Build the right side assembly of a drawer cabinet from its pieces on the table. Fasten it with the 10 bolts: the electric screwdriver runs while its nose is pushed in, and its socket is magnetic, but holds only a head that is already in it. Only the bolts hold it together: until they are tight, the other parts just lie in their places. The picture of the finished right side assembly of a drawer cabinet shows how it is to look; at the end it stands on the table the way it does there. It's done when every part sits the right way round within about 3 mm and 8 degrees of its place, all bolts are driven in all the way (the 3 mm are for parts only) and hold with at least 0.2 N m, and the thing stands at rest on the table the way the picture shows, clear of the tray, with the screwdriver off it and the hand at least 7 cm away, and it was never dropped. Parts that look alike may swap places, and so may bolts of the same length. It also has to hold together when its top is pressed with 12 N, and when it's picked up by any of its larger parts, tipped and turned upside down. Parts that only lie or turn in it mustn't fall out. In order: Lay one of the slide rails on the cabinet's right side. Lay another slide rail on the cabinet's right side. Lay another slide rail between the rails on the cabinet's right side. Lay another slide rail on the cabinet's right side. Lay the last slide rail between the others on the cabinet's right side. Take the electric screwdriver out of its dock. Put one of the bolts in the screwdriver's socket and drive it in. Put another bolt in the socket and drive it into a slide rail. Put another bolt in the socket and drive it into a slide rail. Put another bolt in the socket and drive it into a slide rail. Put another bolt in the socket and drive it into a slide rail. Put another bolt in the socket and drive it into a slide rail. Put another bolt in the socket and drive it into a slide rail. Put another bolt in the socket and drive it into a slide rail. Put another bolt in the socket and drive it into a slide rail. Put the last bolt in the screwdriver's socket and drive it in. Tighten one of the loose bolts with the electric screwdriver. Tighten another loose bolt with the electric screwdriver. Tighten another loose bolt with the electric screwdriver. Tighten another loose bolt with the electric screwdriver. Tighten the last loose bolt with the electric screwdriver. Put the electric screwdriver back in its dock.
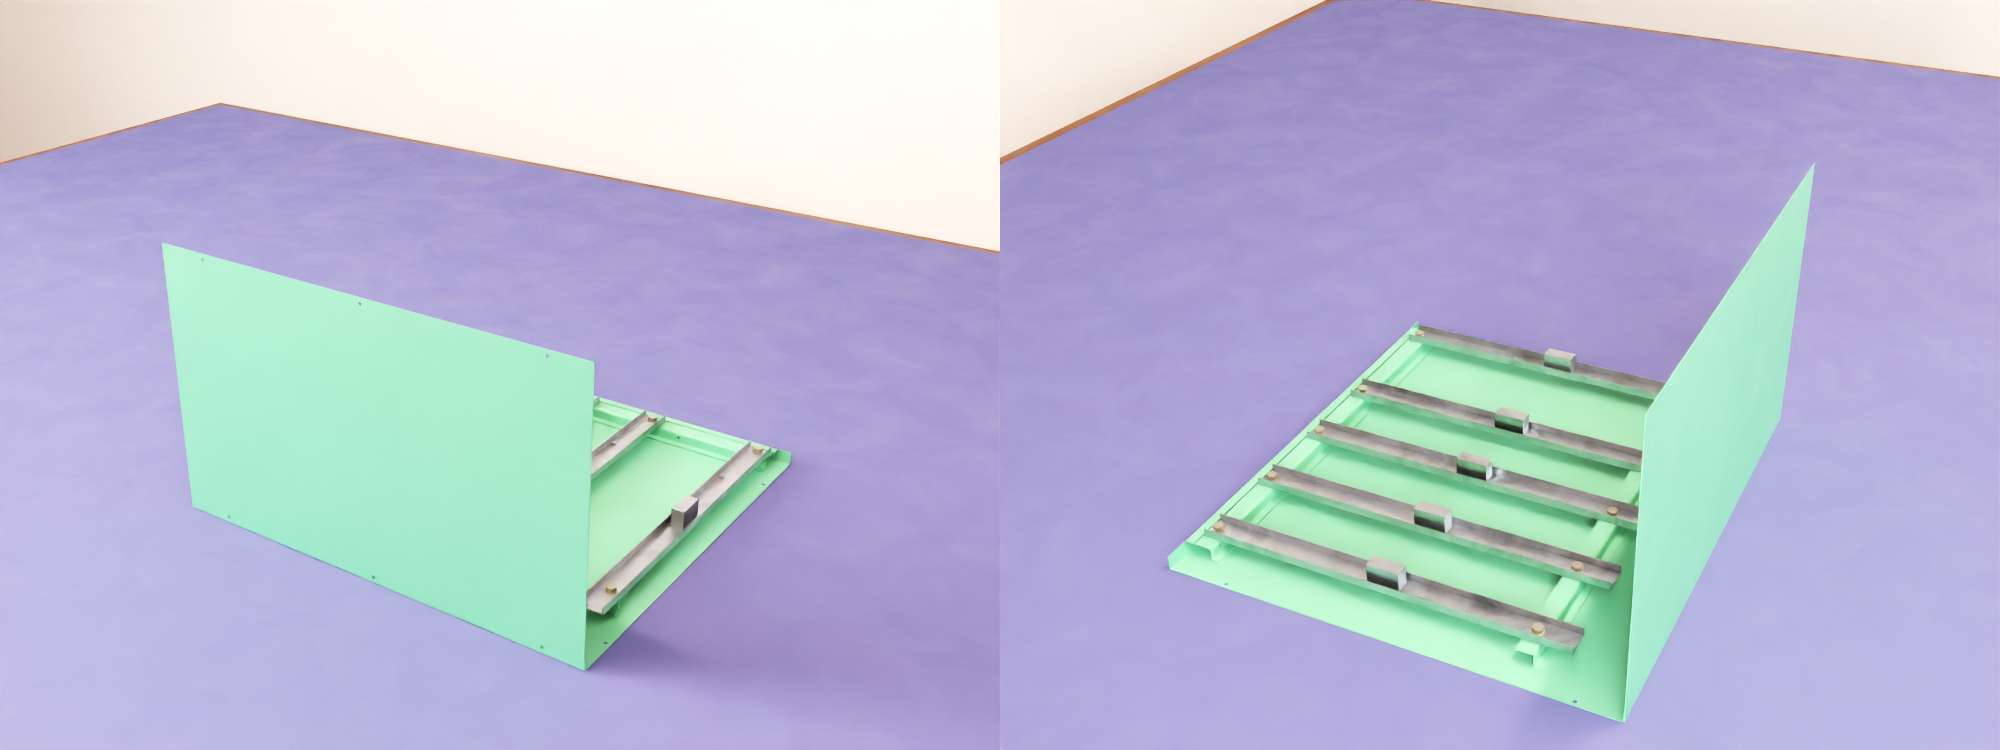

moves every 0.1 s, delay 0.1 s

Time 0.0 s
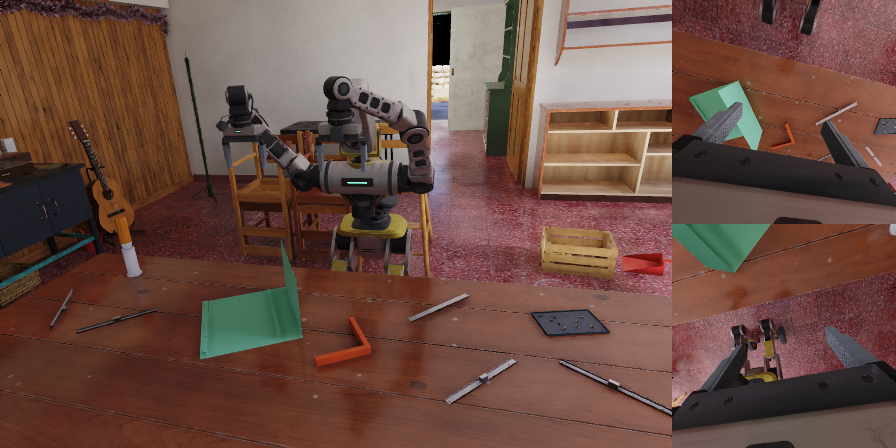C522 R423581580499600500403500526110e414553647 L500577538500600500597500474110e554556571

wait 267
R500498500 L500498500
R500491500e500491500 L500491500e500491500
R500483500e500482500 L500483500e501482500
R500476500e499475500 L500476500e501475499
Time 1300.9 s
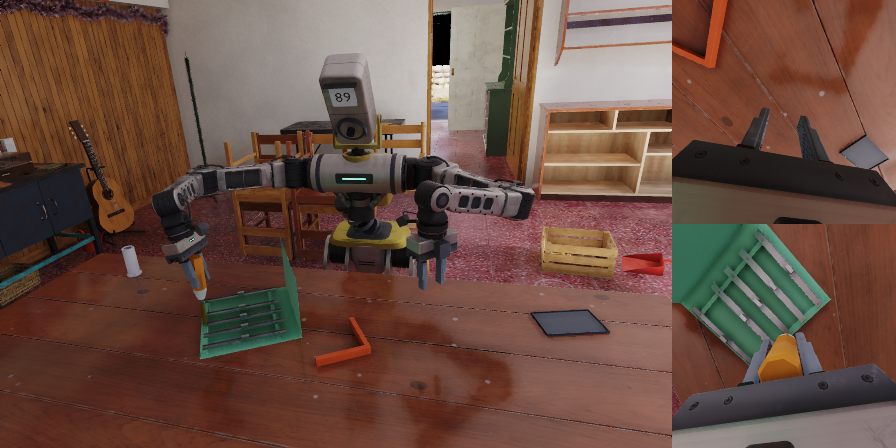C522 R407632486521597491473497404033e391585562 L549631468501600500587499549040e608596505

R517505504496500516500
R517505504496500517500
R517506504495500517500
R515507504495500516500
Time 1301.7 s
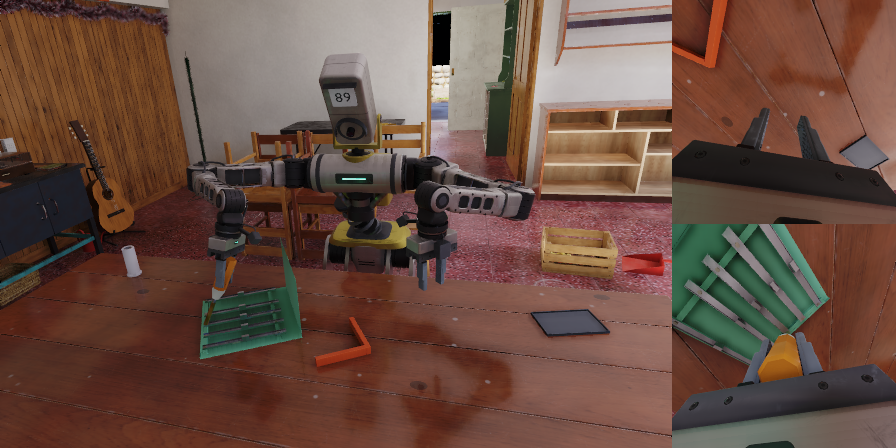C522 R419636489480596480478475406033e392583561 L549631468501600500587499549040e608596505

R499492506501500498500
R494492511502499496500
R493494510501500496500
hold
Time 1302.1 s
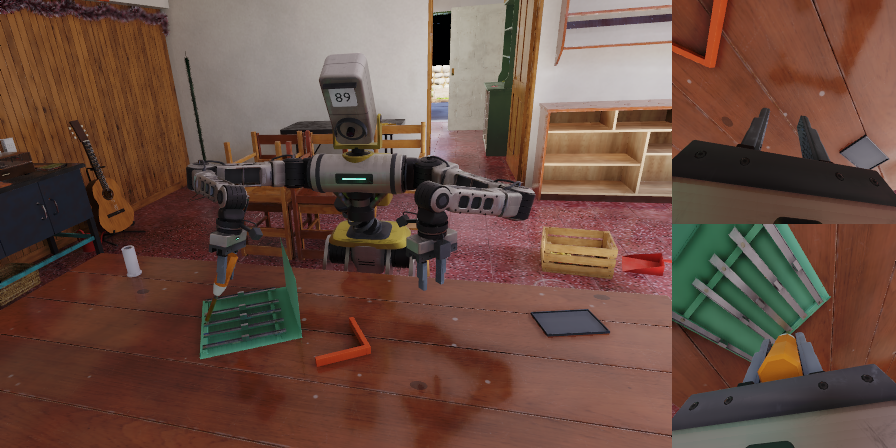C522 R419634492482596481478477405033e391582564 L549631468501600500587499549040e608596505

hold
hold
hold
hold
hold
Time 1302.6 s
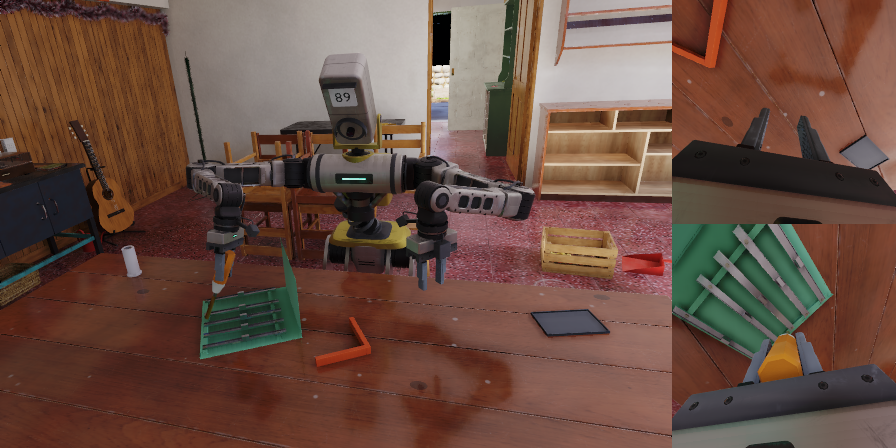C522 R418633493483597481477477405033e390582565 L549631468501600500587499549040e608596505

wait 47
R500498501
R499496501501499498500
R498494501501498495500
R493493502503497491500
R488491504505497488500
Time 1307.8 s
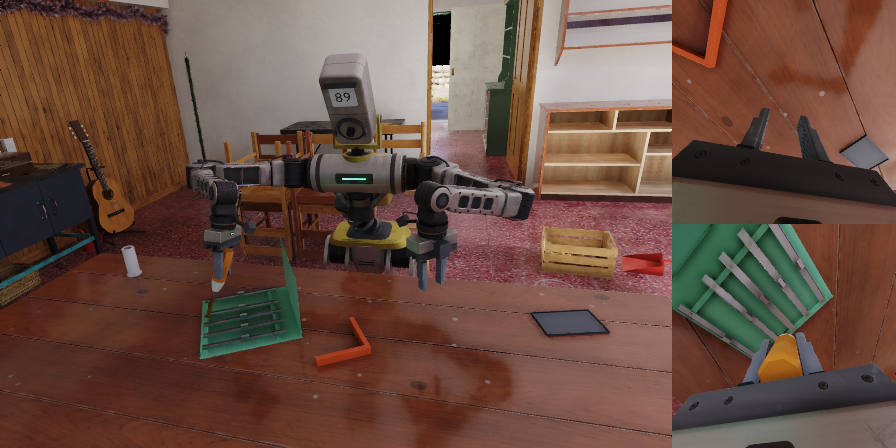C522 R417631493491598483478481404033e389583567 L549631468501600500587499549040e608596505

R482490505505497485500
R480491506505497485500
R478492506505497485500
R478494506505498486500
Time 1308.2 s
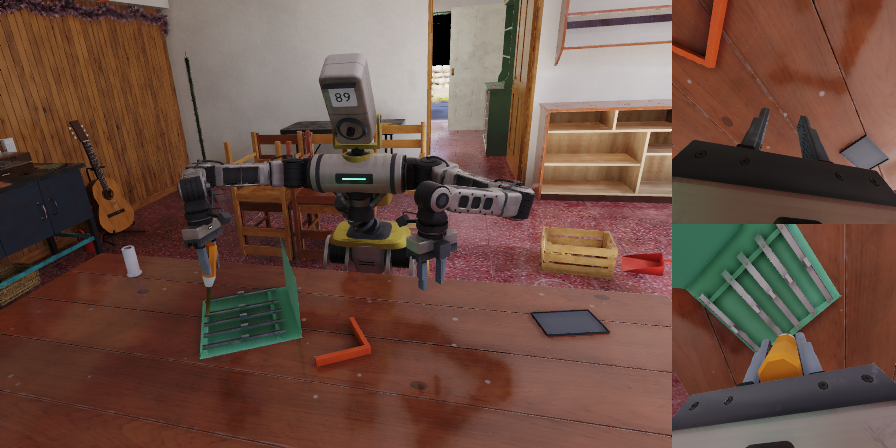C522 R410628495511599490480492402033e388584571 L549631468501600500587499549040e608596505

R481497505503499490500
R486500504502499494500
R493502502
R498503500
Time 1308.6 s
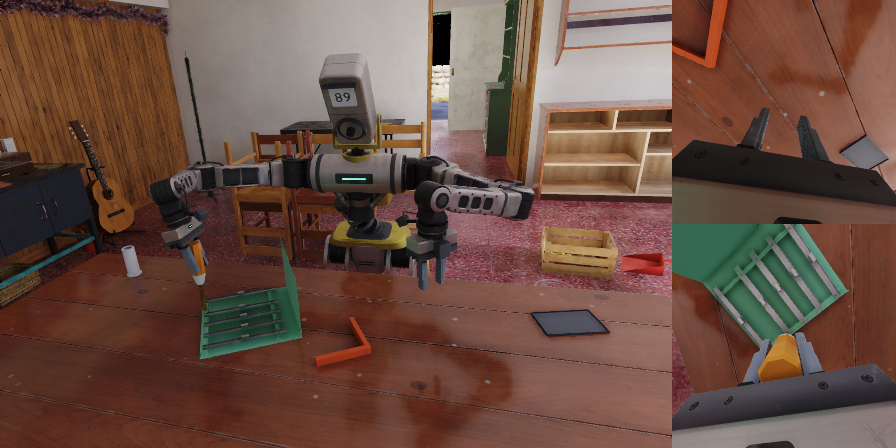C522 R403628497525597495481499402033e387585572 L549631468501600500587499549040e608596505

R500502500500501500500
hold
R500499500500500500500
hold
R500499500
hold
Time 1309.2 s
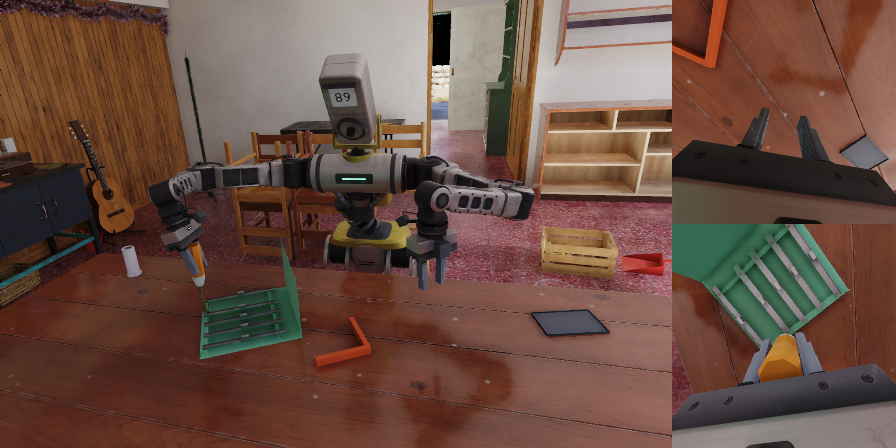C522 R402629497525597495481500402033e387585572 L549631468501600500587499549040e608596505

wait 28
R500500500
R500501500
R500503500
R500503500
R500502500
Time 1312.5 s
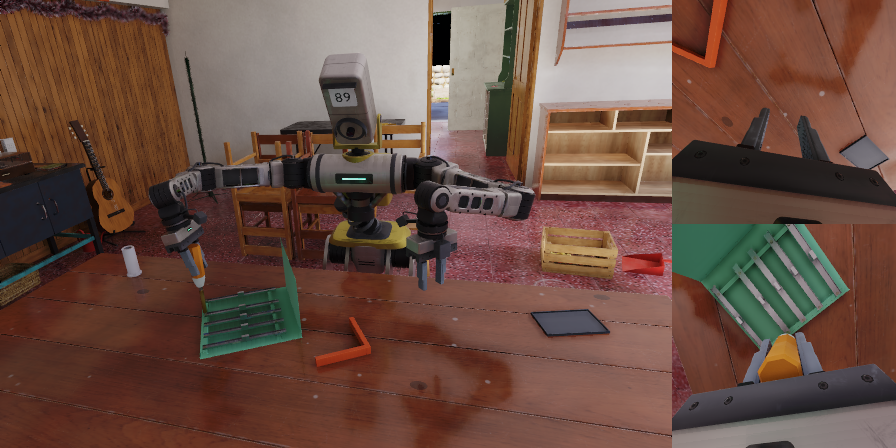C522 R402630497525597495481500402033e387586572 L549631468501600500587499549040e608596505

R500502500
R500502500
R500502500
R500502500
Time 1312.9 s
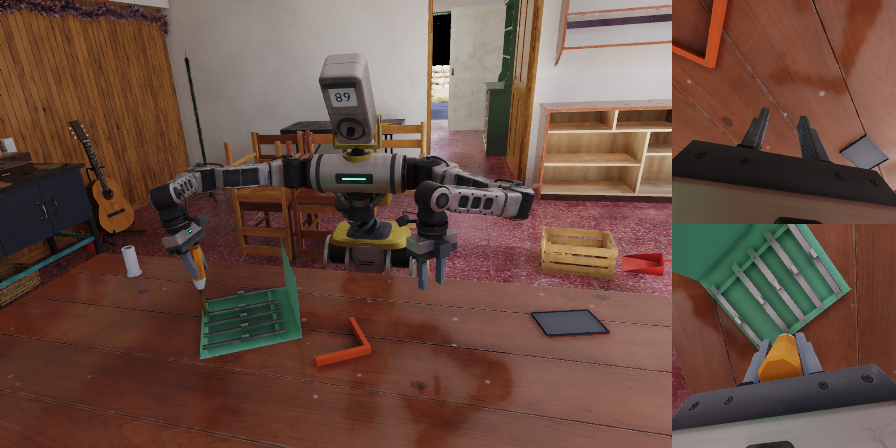C522 R402631497525597495481500402033e387586572 L549631468501600500587499549040e608596505

R500499500
hold
hold
hold
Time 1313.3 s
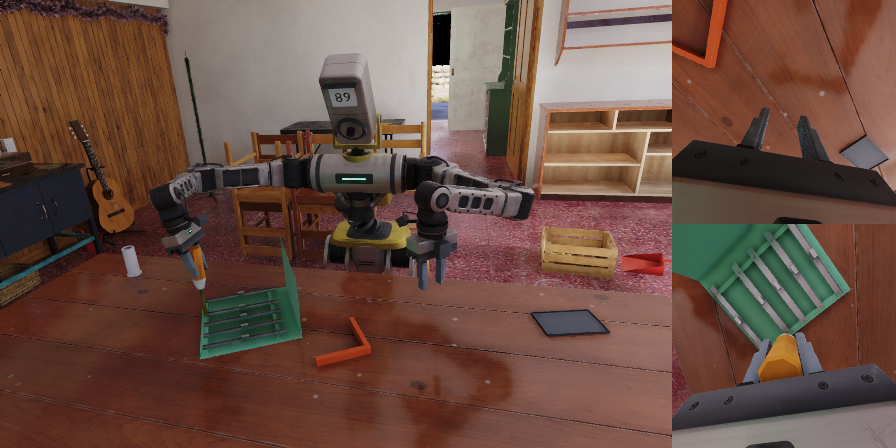C522 R402631497525597495481500402033e387586572 L549632468501600500587499549040e608596505

hold
hold
hold
hold
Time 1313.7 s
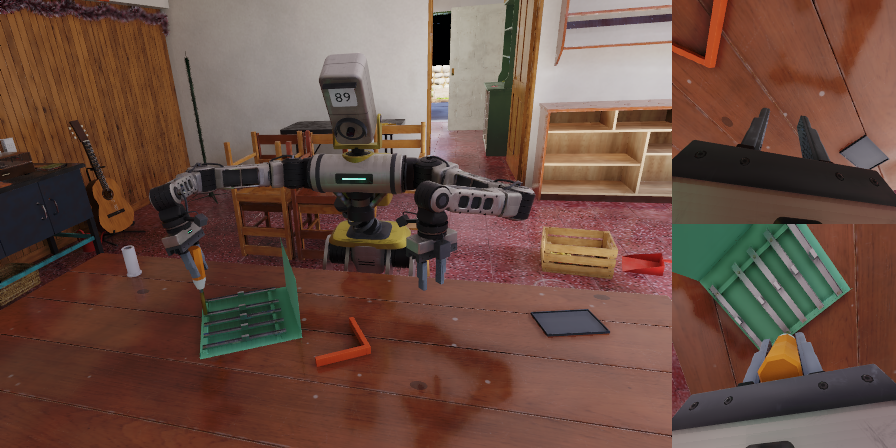C522 R402631497525597495481500402033e387586572 L549631468501600500587499549040e608596505

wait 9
R500501500
R500504500
R500506500
R500508500
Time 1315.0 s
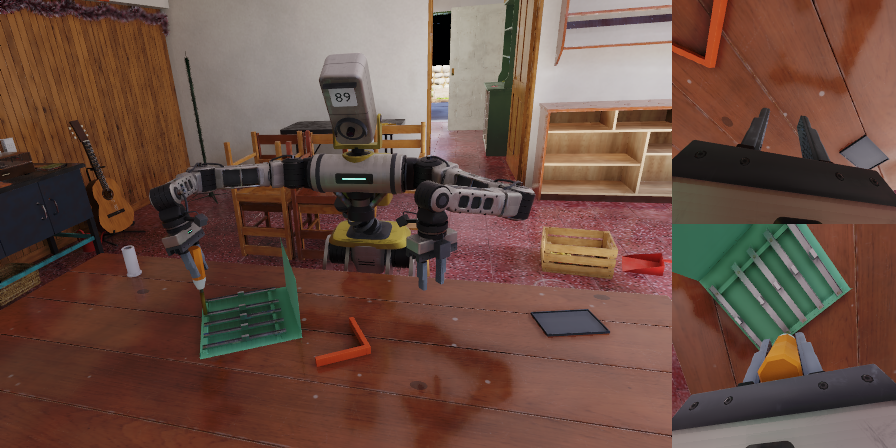C522 R403631497525597495481500402033e387586572 L549631468501600500587499549040e608596505

R500509500
R500508500
R500507500
hold
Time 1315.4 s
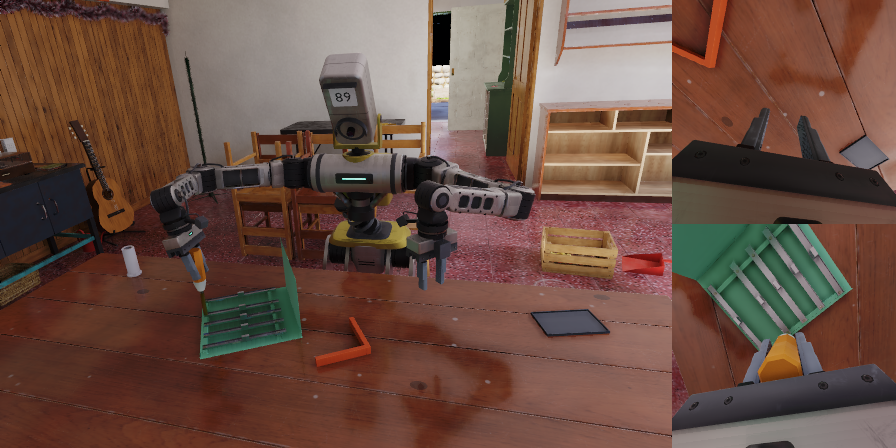C522 R403632497525597495481500402033e387587572 L549631468501600500587499549040e608596505

hold
hold
hold
hold
